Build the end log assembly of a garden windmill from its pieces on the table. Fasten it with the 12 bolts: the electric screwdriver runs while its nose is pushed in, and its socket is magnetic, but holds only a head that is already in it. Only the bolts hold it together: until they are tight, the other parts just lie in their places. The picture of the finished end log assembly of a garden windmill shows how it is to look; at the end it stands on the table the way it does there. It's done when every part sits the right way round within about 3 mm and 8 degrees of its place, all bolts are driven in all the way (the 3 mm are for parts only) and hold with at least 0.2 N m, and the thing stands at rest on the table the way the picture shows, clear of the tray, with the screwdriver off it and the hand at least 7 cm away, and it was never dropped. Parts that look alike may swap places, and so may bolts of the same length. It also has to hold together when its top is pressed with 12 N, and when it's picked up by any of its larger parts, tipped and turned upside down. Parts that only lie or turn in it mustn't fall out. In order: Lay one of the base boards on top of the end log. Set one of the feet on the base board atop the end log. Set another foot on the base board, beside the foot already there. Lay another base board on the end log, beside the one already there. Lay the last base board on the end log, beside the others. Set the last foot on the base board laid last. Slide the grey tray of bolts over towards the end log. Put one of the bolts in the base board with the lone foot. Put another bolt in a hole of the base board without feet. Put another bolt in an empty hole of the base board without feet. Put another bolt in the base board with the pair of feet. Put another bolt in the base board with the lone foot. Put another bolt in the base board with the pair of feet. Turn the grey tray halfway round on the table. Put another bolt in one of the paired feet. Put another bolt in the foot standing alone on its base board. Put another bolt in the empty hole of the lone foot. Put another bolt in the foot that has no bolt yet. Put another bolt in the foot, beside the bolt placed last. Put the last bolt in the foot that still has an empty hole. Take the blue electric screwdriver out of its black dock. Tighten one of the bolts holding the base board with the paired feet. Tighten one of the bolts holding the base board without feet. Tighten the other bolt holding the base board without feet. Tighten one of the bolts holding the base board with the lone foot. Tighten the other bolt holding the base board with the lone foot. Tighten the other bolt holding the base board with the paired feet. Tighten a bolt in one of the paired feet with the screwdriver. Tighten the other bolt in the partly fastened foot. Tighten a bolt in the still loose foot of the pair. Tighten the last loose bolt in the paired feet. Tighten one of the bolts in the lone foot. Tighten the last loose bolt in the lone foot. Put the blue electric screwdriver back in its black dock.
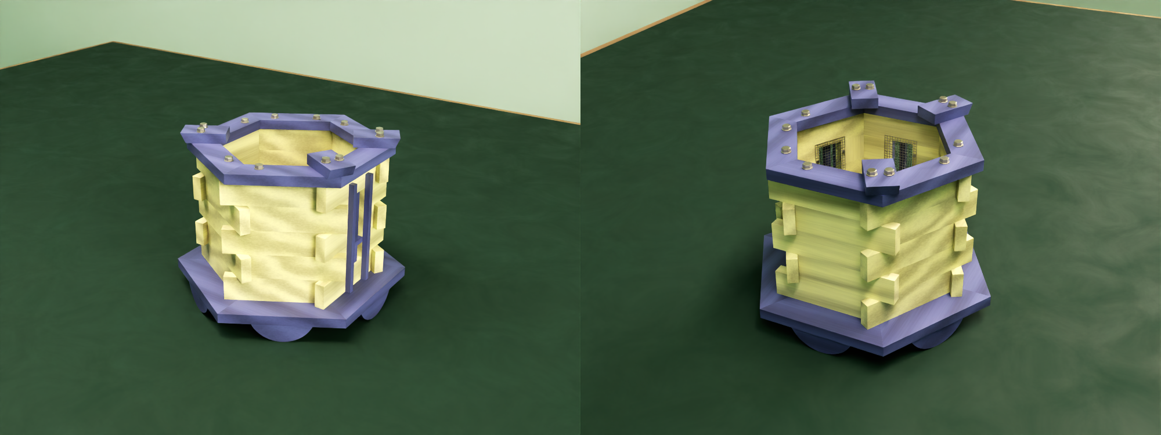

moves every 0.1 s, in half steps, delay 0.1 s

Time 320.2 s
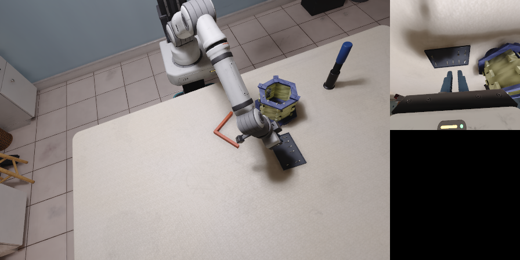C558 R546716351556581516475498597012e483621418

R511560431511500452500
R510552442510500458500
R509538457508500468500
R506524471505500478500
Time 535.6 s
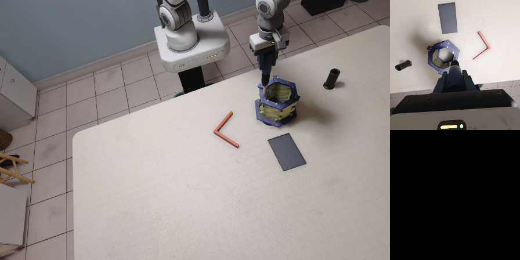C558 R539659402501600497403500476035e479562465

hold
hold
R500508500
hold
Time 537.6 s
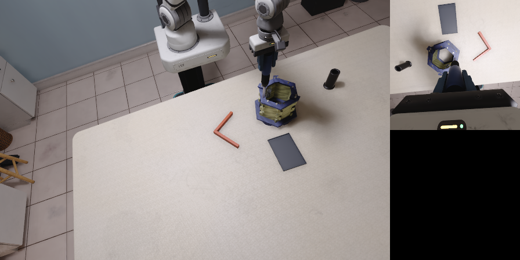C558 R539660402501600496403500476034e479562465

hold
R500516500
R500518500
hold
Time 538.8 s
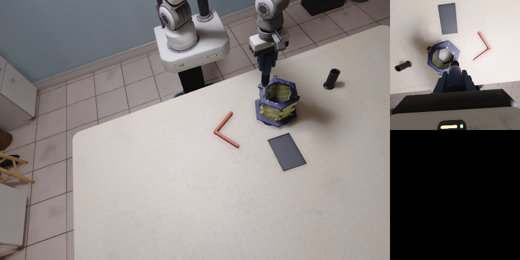C558 R539660402502600496403501476034e479562465

hold
hold
hold
hold
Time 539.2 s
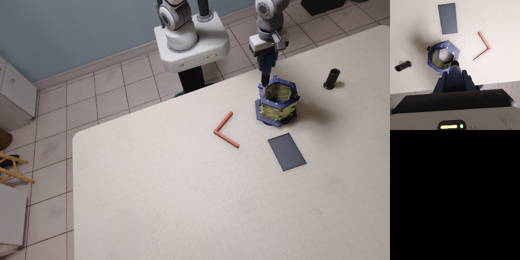C558 R539660402502600496403501476034e479562465

R500516500
R497504496503500499500
R494492495504500497500
R492492494505500496500
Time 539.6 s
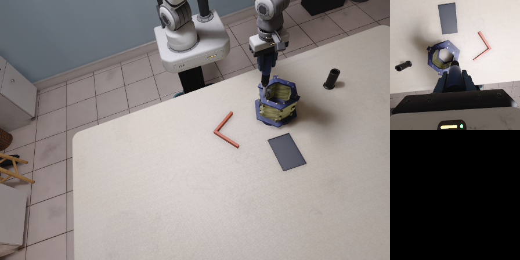C558 R538659401503600498403502476034e478562465

R492498494505500496500
R489500490505500494500
R489500487508500493500
R486500484509502491500
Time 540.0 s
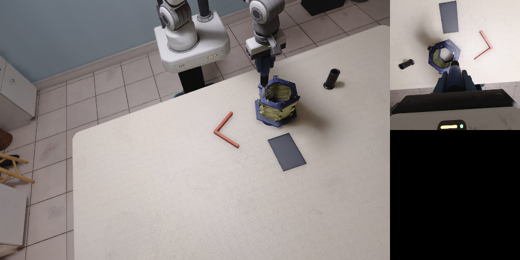C558 R536659399507600503403508476034e477563463

R484502483511502492500
R483502480512500490500
R483502480513500489500
R483504480513500489500
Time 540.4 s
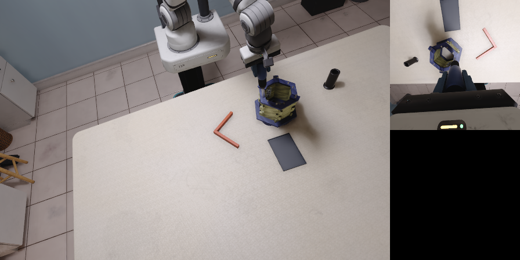C558 R533660395515598513404518478034e476564458

R484504483512500490500
R486504484510500489500
R486504484510500489500
R488504485509500491500
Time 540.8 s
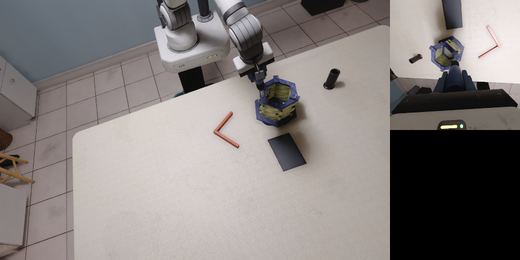C558 R530661391523595521406527479034e475566452

R489504486509502491500
R490502488506502492500
R491502491506500492500
R496496495
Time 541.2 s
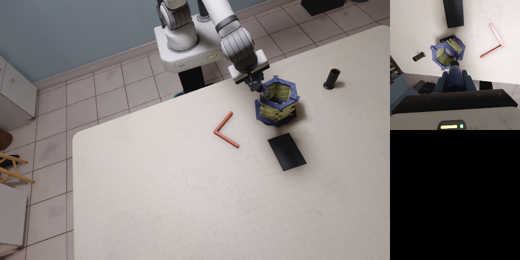C558 R527662389528592527408533481034e474568448

R500488500
R504478505497500501500
R508472511494500504500
R513468514490500506500
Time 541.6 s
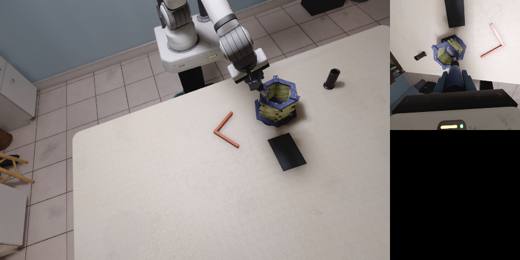C558 R528659389527593525407532481034e473567451

R520470517487498511500
R528476516486498515500
R535486516483500516500
R537490515480500517500
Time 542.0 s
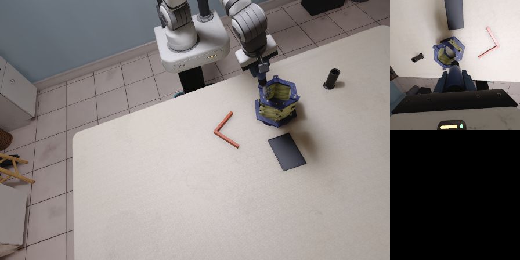C558 R534654393517597515405520477034e476564457

R535492516479500519500
R531498514480500517500
R527504509484502514500
R517506506488502510500
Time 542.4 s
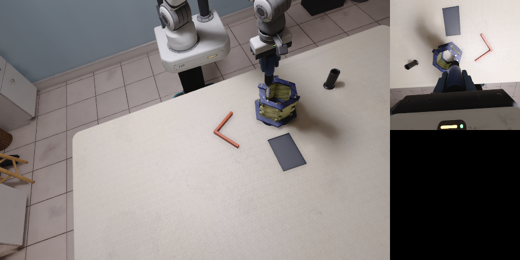C558 R541654396504600500403504476034e480564461

R510506503493500505500
R504504502
hold
hold
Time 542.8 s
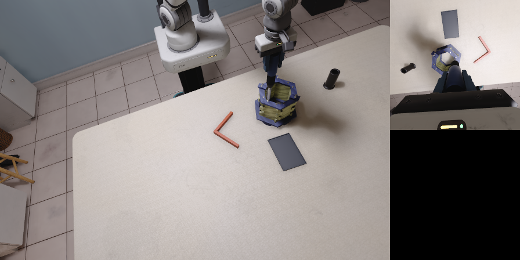C558 R542656396502600497403501476034e481564462

hold
R499496502499500502500
hold
R500498500
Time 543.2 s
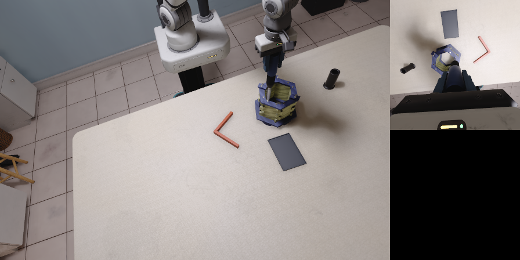C558 R542656396501600497403500476034e481564462

hold
hold
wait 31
R500500500
R498504499
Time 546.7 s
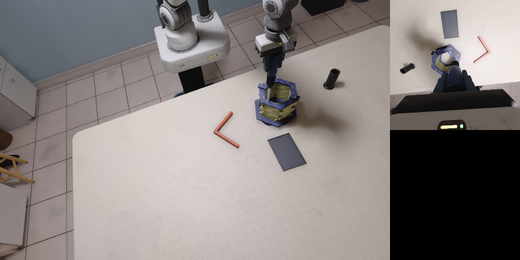C558 R542656396501600497403500476034e482564462

R496506498
hold
hold
hold
